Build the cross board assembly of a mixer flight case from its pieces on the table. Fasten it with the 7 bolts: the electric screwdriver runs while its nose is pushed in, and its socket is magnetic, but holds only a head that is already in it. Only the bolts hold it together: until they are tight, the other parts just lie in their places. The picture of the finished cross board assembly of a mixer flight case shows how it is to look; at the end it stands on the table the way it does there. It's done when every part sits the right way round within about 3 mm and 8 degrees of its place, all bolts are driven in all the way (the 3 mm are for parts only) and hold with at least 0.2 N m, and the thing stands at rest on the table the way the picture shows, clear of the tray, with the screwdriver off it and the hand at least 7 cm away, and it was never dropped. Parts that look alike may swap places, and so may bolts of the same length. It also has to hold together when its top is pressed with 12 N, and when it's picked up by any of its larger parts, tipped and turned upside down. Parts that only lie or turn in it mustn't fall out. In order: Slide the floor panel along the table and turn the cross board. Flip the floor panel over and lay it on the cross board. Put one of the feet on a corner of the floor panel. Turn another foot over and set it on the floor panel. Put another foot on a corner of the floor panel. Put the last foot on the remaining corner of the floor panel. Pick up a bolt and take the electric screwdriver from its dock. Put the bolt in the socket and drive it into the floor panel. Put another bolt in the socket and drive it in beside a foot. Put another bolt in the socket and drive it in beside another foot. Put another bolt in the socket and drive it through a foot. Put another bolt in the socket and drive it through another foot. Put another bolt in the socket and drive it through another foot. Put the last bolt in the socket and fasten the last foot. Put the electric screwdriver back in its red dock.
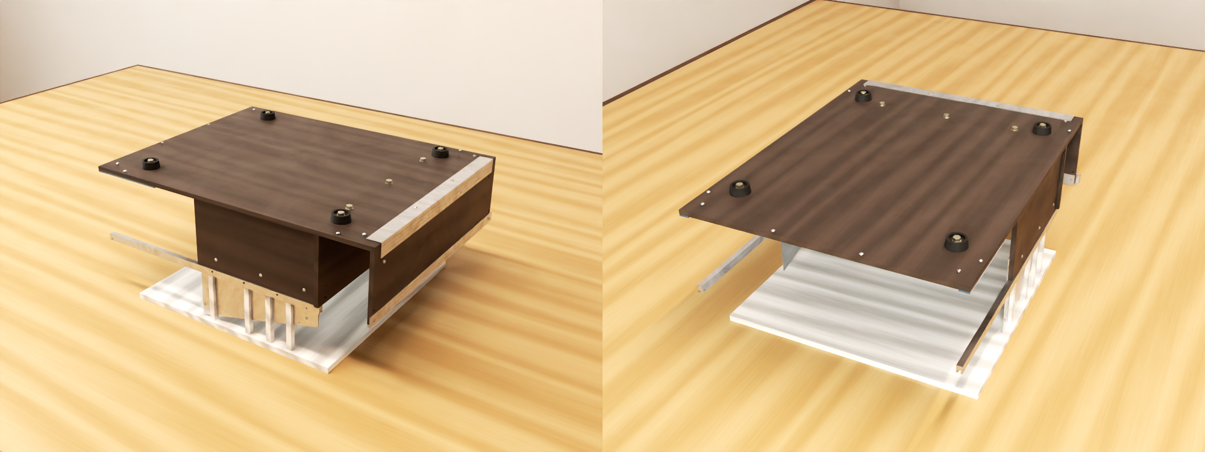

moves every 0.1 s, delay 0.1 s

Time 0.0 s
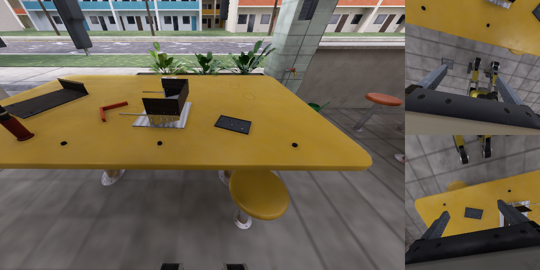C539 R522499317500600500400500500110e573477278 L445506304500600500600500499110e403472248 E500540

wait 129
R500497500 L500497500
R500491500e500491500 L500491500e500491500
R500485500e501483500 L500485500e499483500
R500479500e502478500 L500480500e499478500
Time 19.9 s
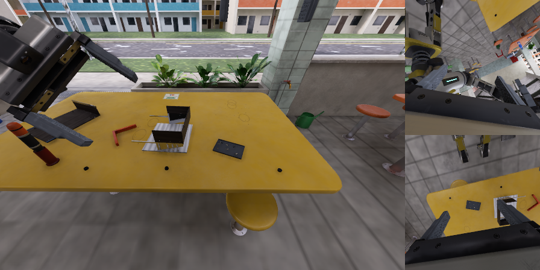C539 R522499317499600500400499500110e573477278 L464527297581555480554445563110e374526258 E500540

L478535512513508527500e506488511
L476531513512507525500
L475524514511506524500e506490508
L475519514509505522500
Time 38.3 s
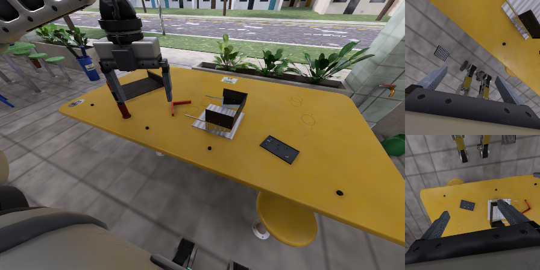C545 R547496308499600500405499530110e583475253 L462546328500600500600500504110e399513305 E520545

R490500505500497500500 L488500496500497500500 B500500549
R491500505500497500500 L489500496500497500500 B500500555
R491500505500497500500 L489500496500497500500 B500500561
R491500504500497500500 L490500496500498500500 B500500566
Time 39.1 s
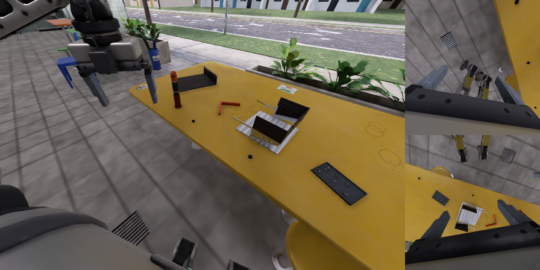C545 R539496311499600500402500522110e576475257 L453546325500600500599500512110e394516301 E520545

R495500502500498500500 L494500497 B500500582
R496500502 L495500498500499501500 B500500583
L497500499 B500500584
R498500501 L498500499500499500500 B500500585
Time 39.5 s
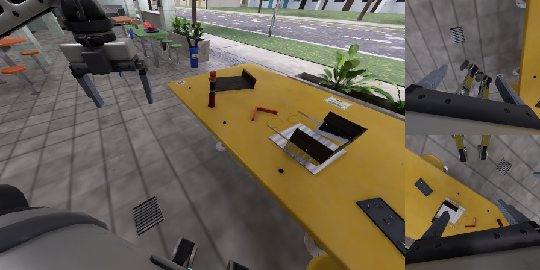C545 R537496312499600500402499520110e575476257 L451546324500600500599500514110e392517300 E520545

R499500500500499500500 B500500584
B500500583
R502500499 L502500500 B500500581
R503500499500501500500 L503500501500501500500 B500500578
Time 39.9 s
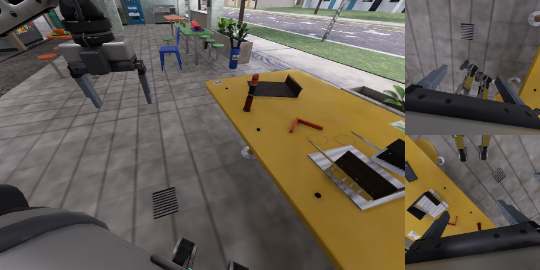C545 R537496312500600500402500519110e574476258 L451546324500600500599500515110e392518299 E520545

R504500499 L504500502 B500500575
R504500498501502500500 L505500502500501500500 B500500572
R505500497 L505500502500501500500 B500500567
R506500497500502500500 L506500502500502500500 B500500562
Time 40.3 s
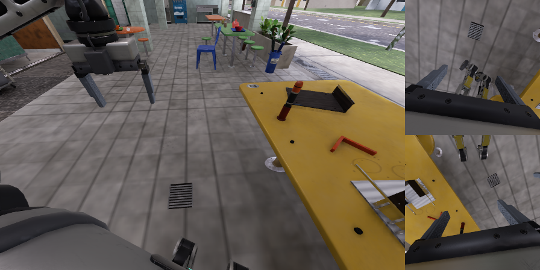C545 R539496312500600500402500521110e575476258 L453546325500600500599499513110e392517300 E520545

R506500497500502500500 L508500503500502500500 B500500557
R507500497500502500500 L509500504500502500500 B500500552
R508500496500502500500e507497494 L509500504500502500500 B500500546
R509500496500503500500 L510500503500503500500 B500500539
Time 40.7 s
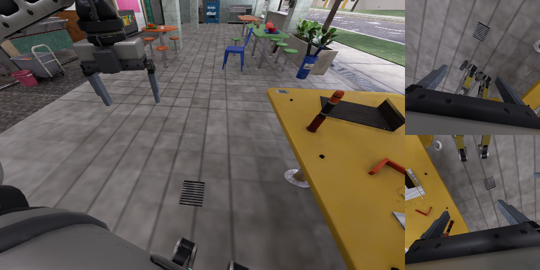C545 R542496310500600500403500524110e578476257 L456546326501600500599499510110e394516301 E520545

R509500495500503500500 L510500503500503501500 B500500532
R510500495500503500500 L511500504500503501500 B500500525
R510500494500503500500 L512500504500503500500 B500500518
R510500494500503500500 L513500504500504500500 B500500511
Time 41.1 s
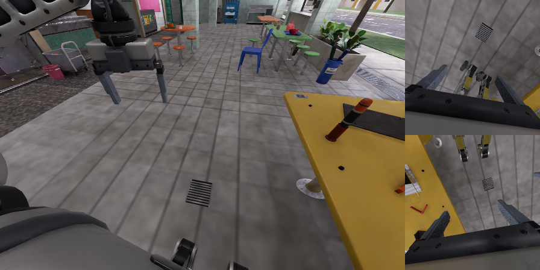C545 R545497308500600500404500528110e581475255 L460547328500600500600500506110e397515303 E520545

R510500494500503500500 L513499504500504500500 B501500504
R509500495500503500500 L512500504500503500500 B506500500
R507500496500503501500 L509500503500502500500e506495503 B515500499
R504501499 L505501503 B525500500
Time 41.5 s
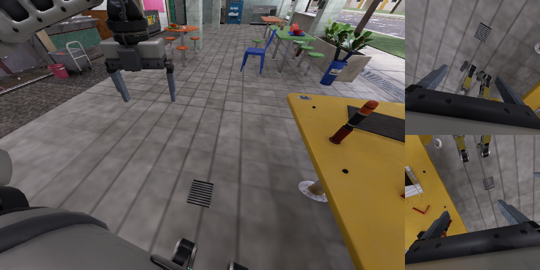C545 R549496306500600501405500533110e584475253 L466546330500600500600500501110e400513306 E520545

R503501501 B534500500
R501500501 B543500500
B550500500
B556500500
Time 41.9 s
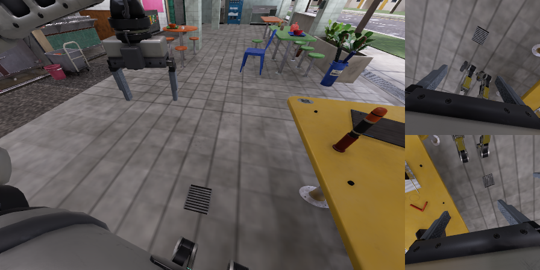C545 R550496305499600501406499534110e584475250 L466546330500600500600500501110e400511304 E520545

B561500500
B565500500
B568500500
B570500500
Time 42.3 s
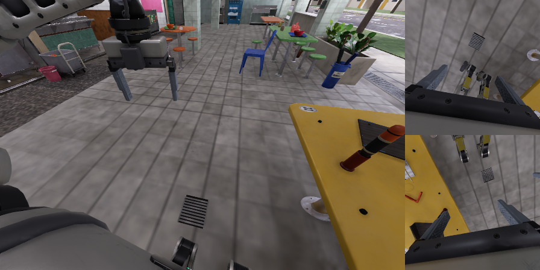C545 R550496305499600501406499533110e584475249 L466546330500600500600500501110e400511303 E520545

B569500500
B568500500
B565500500
B561500500
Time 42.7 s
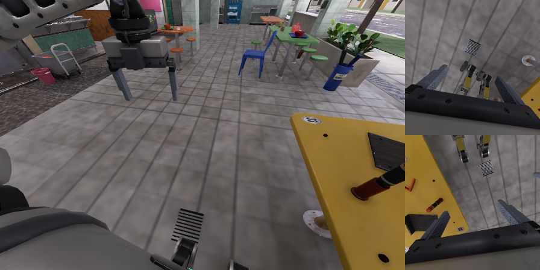C545 R550496305499600501406499533110e584475249 L466546330500600500600500501110e400511303 E520545

B555500500
L500499499 B549500500
B542500500
B534500500
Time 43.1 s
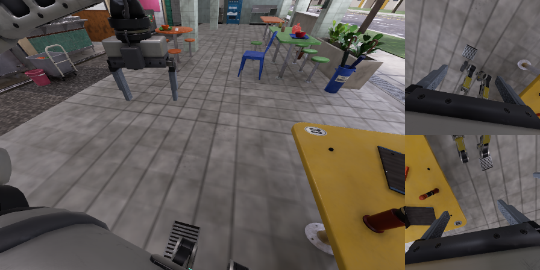C545 R550496305499600500406499533110e584475250 L466546330500600500600500501110e400511304 E520545

B525500500
B516500500
hold
L501500499 B502500496
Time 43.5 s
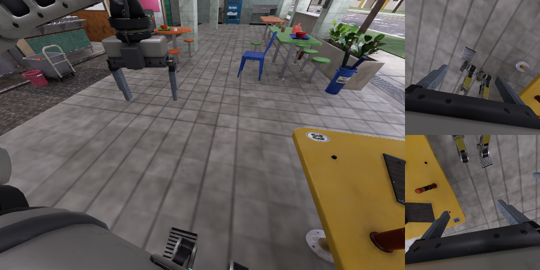C545 R550496305499600500406499533110e585475252 L466546330500600500600500501110e401511306 E520545

R502499497500501499500 L503500500500501500500 B503500490
R507500496500502500500e505497495 L508500502500502500500 B506500482
R510501496500503500500 L512500504500503500500 B509500474
R510500493500504500500 L513500503500504500500 B512500467
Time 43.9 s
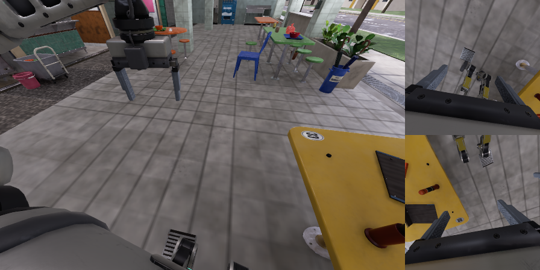C545 R552496304500600500406499535110e586475252 L469546330500600500600500499110e402511306 E520545

R510500493500504500500 L512500503500503500500 B515499461
R509501495499503500500 L512500503500503500500 B517499454
R509501494500503500500 L512500503500503500500 B519499448
R508500493500503500500e506498491 L512500503500503500500 B521499442
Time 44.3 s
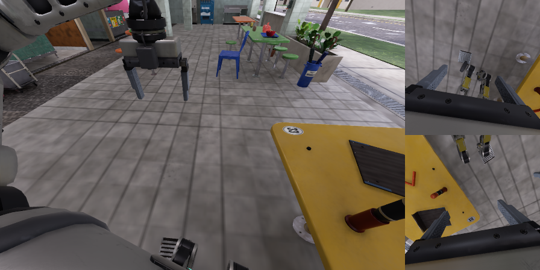C545 R556497302500600500408500540110e589476249 L474546331500600500600500493110e405510307 E520545

R508499494500503500500 L511500502501503500500 B522499437
R507500495500502500500 L510500502501503500500 B524499432
R507500495500502500500 L509500501500502500500 B526498427
R506500495500502500500 L509500501500502500500 B527498424
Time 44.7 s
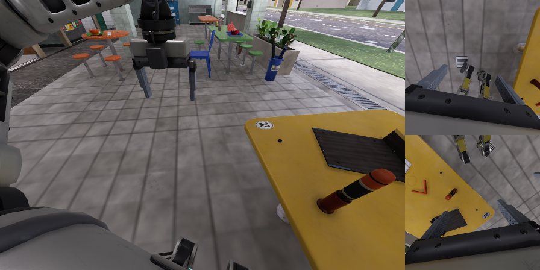C545 R559497299500600501410500544110e591475246 L478546333500600500599500489110e408509309 E520545

R506500496499502500500 L508500501500502500500 B528498421
R504500496500502500500 L505500501 B528498419
R503500497 L504500501500501499500 B529498417
R503500498500501500500 L504500500500501500500 B530498416
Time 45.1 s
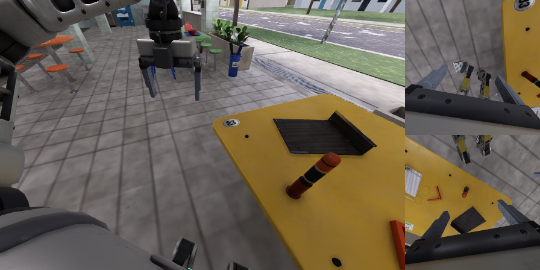C545 R561497297500600500411500546110e593476245 L481547333500600500599500487110e410509310 E520545

R502499498e499497497 L503500500500501500500 B530497416
L502500500 B529497416
B529498417
R499500500 L499499499 B529498419
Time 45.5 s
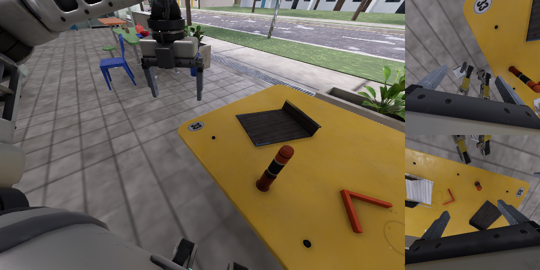C545 R562497297500600500412500547110e593475244 L482547333500600500599500486110e411508310 E520545

R498500502 L497500500 B528498422
R498500502500499500500 L496500500500499500500 B526498424
R497500502 L496500499 B525498428
R496500503500498500500 L495500499501498500500 B524499432
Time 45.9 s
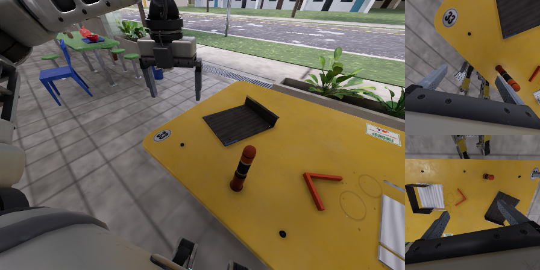C545 R561497297500600500411500546110e593475244 L481547333500600500599500487110e410509310 E520545

R495500504500498500500 L493500499 B522499437
R495500504500498500500 L492500499500498500500 B520499442
R494499504500498500500 L491499497500498500500 B518499448
R494500505500497500500 L491500498500497500500 B516499455
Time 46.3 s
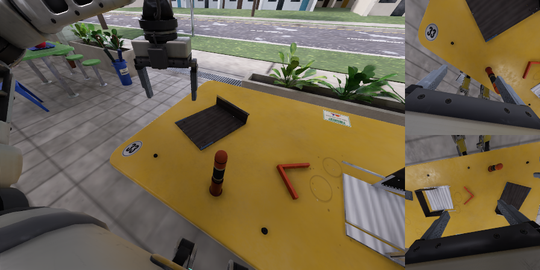C545 R559497299499600500410499544110e592475245 L478547332500600500599500489110e409509310 E520545

R492500506500497500500 L489500498500497500500 B514500462
R492500506500497500500 L488500497500497500500 B512500468
R491500506500497500500 L488500497500497500500 B509500475
R491500506500497500500 L489500498500497500500 B506500482
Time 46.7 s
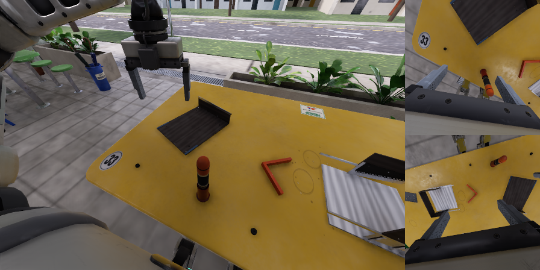C545 R556497302499600500408500540110e589475248 L473547331500600500600500494110e406510309 E520545

R491500506500497500500 L488500497500497500500 B503500490
R490500506500497500500 L487500496500497500500
R491500505500497500500 L488500497500497500500
R493500504 L491500498500497500500
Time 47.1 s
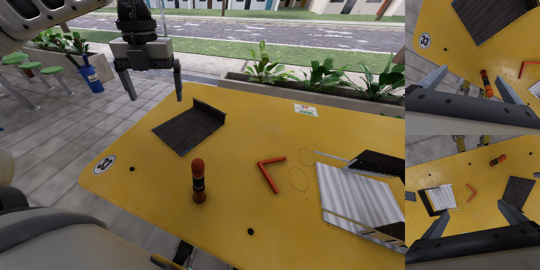C545 R552497304499600500406499535110e587475250 L468547330500600500600500498110e403512308 E520545

R497500503500499500500 L495500499
R498500501
R499500500
hold
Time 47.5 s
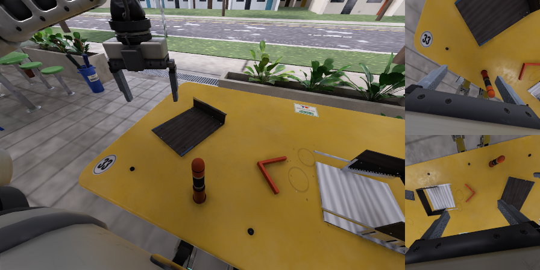C545 R550497305499600500406500534110e585475252 L466547330500600500600500500110e401512307 E520545

L500500500
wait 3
E488500
E463500
E437500
E424500
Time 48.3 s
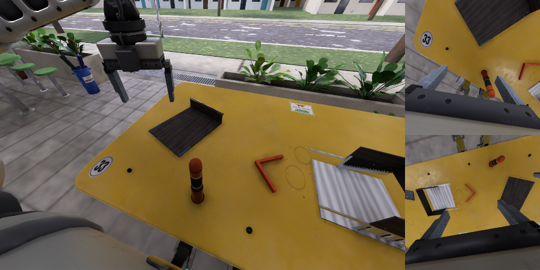C545 R546497308499600500404500530110e584475256 L462547328500600500600500505110e398512302 E517545

E435500
hold
hold
hold
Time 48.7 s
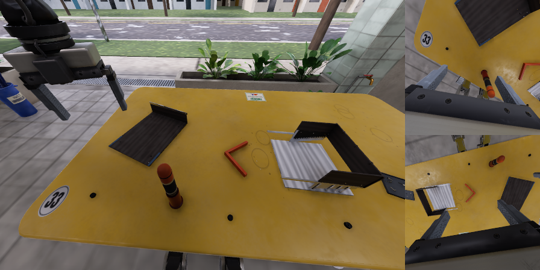C545 R523497318499600500400499502110e573475278 L436547314500600500595500532110e382512271 E501545

hold
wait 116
B501500499
R502500500 L502500501 B504500491
R507500499500502500500 L507500505500502500500 B510500480
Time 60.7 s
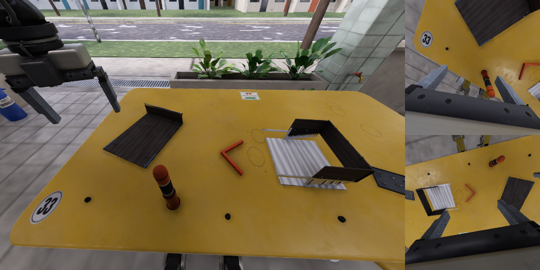C545 R521497318500600500400500500110e572475280 L434547313500600500594500534110e381512269 E500545

R512501498500504500500 L511500508500504500500 B512500476
R509501500 L508501507 B509500484
R498500500500499500500 L499500499500499500500
R489498499500497500500 L491499492500497500500
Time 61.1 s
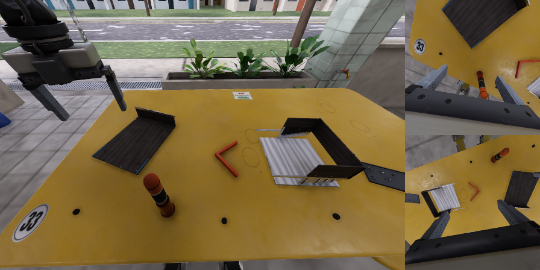C545 R525497318499600500400499504110e575475278 L437547315500600500595500531110e382512271 E500545

R490499501500497500500 L490499493
R496500502 L495500497500499500500
R498501501 L498500499500499500500
L499500499
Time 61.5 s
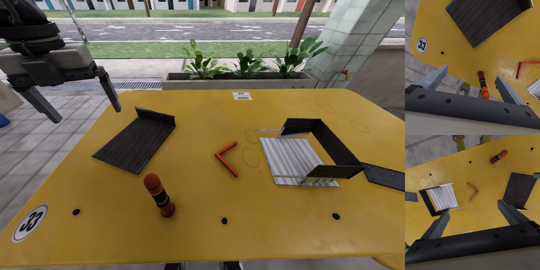C545 R522497318499600500400499500110e573475280 L435547313500600500594500534110e381513269 E500545

R499500500
hold
hold
hold
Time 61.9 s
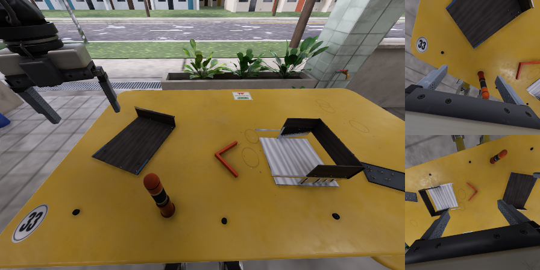C545 R521497318499600500400499500110e572475280 L434547313500600500594500534110e381513269 E500545

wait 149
R501500500500501500494 L500500501500499500500
R505502501500503500500 L501501505499497499500
R510504503500507500483e507497494 L502502509498494499500
R515505504500510500500e510495489 L503503514498490498500
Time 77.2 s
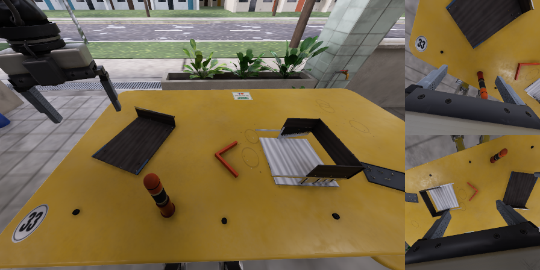C545 R523497319499600500400499503092e573475280 L435547314501600499593500537110e381513269 E500545

R519506504500513500483e513496489 L504505518497487498500
R523508505500516500500 L505506522496484497500
R526510507500518500483 L506506524496483497500
R527509507500518500500 L505506525496483497500
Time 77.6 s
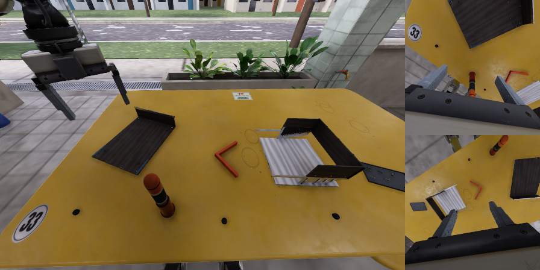C545 R531501321499600500403499524061e579474276 L436549322505600494583499556110e385512274 E500545

R527508506500518500487e516503493 L504506525496482497500
R527508506500518500500 L504507525497482496500
R527509506500518500491 L504507525497482496500
R527509507500518500500 L505507526497482496500
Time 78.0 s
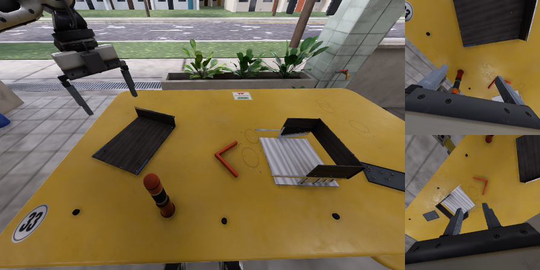C545 R542504323499600500412499547044e586476273 L438551332511599491568499574110e389513281 E500545

R527509507500519500495 L505506526498483496500
R527509507500519500500 L505505526498483495500
R526509507500518499500e510503494 L505505526498482495500
R526509508500518499500 L505506525499482495500
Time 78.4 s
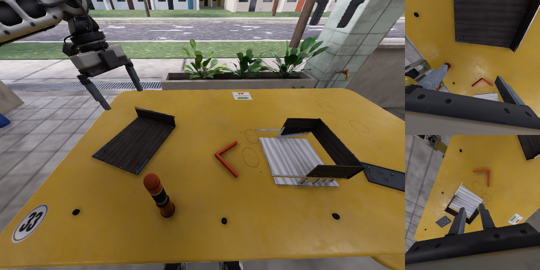C545 R555508327499600500431499572030e593479272 L440554345522597491543499590110e394514286 E500545

R526509507500518500500 L505508524500482495500
R526511506500518500500 L506509524500482495500
R525513505500518500500 L506511524500482495500
R524515505500518500500 L504513524500483494500e506505506
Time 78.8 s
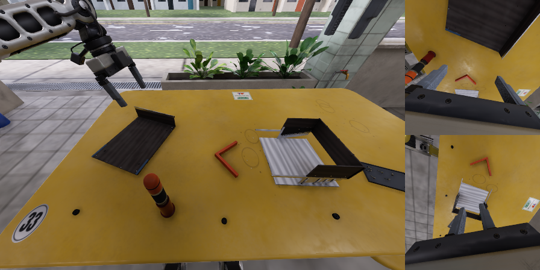C545 R566513329499600500453500588030e597481270 L443558355531595497517498599110e399517290 E500545

R522516505500518500500 L503515523501483494500
R521516505500518499500 L504517522501482495500
R520518505500519499500 L504519522501482495500
R519520505500519500500e507507495 L504518522501482494500
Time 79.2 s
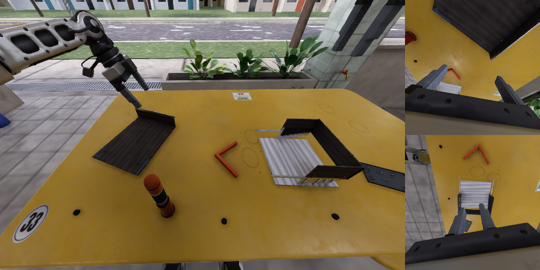C545 R575520332500600500478500598030e602485268 L444565365538592506490498599110e401520293 E500545

R518522505500518500500 L504518522502482494500
R517522505500518500500e511515500 L503517522502482495500
R517523505500518500500 L503516522502483495500
R517524504500518500500 L503518521502483495500
